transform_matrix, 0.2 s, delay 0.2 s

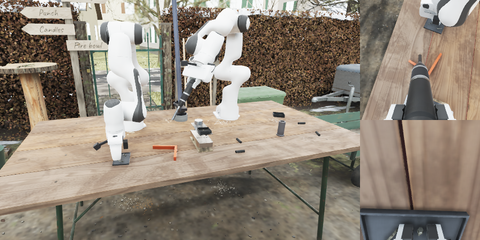R 465 -469 17, -5 0 -100, -100 8 5, 15. L 468 -90 353, 15 -54 -83, -97 -24 -1, 33. Camera 1521 -467 575, -90 27 -34, 29 96 0
right matrix: -0.076 -0.996 -0.049 0.465 -0.997 0.076 0.005 -0.469 -0.001 0.049 -0.999 0.017; gripper: 0.015
left matrix: 0.194 -0.970 0.148 0.468 -0.806 -0.243 -0.540 -0.090 0.559 -0.015 -0.829 0.353; gripper: 0.033

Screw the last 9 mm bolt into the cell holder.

right matrix: -0.051 -0.997 -0.050 0.465 -0.999 0.050 0.004 -0.468 -0.001 0.050 -0.999 0.025
left matrix: 0.193 -0.970 0.149 0.468 -0.804 -0.243 -0.543 -0.090 0.562 -0.015 -0.827 0.355; gripper: 0.023
